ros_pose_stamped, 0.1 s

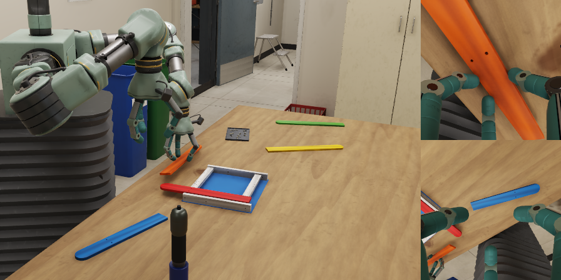R 328 -433 1051, 0 1 -100, -99 12 0, 64, tips 0 -39 141, 35 20 142, -35 20 142. L 442 62 794, 0 -2 -100, 88 -47 1, 38, tips 0 33 146, 18 -15 144, -19 -15 144. Base. Camera 303 -1504 1421, 15 93 -34, 99 -15 2
right_pose: {position: {x: 0.3282, y: -0.4334, z: 1.0508}, orientation: {x: -0.664, y: 0.748, z: 0.001, w: 0.004}}
right_gripper: {position: 0.0636}
right_thumb: {thumb_x: 0.0000, thumb_y: -0.0389, thumb_z: 0.1412}
right_index: {index_x: 0.0348, index_y: 0.0199, index_z: 0.1418}
right_middle: {middle_x: -0.0351, middle_y: 0.0203, middle_z: 0.1416}
left_pose: {position: {x: 0.4419, y: 0.0622, z: 0.7937}, orientation: {x: 0.856, y: 0.517, z: -0.007, w: 0.008}}
left_gripper: {position: 0.0376}
left_thumb: {thumb_x: 0.0000, thumb_y: 0.0328, thumb_z: 0.1461}
left_index: {index_x: 0.0183, index_y: -0.0151, index_z: 0.1440}
left_middle: {middle_x: -0.0185, middle_y: -0.0151, middle_z: 0.1437}
base: {forward: 0.0000, left: 0.0000, turn_left: 0.000}

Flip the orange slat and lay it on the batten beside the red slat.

right_pose: {position: {x: 0.3280, y: -0.4330, z: 1.0511}, orientation: {x: -0.664, y: 0.747, z: 0.001, w: 0.004}}
right_gripper: {position: 0.0634}
right_thumb: {thumb_x: 0.0000, thumb_y: -0.0388, thumb_z: 0.1412}
right_index: {index_x: 0.0347, index_y: 0.0199, index_z: 0.1419}
right_middle: {middle_x: -0.0347, middle_y: 0.0199, middle_z: 0.1408}
left_pose: {position: {x: 0.4411, y: 0.0630, z: 0.7785}, orientation: {x: 0.865, y: 0.502, z: -0.002, w: -0.001}}
left_gripper: {position: 0.0230}
left_thumb: {thumb_x: 0.0000, thumb_y: 0.0228, thumb_z: 0.1432}
left_index: {index_x: 0.0164, index_y: -0.0094, index_z: 0.1426}
left_middle: {middle_x: -0.0173, middle_y: -0.0095, middle_z: 0.1429}
base: {forward: -0.0001, left: -0.0002, turn_left: 0.000}
